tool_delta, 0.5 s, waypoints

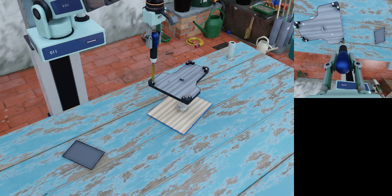R 26 481 899, -1 100 2, -72 1 -70, 34. Base. Camera 878, 0 65 76, 100 0 0

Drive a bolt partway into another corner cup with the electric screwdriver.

R498500499501500501466 B500500500
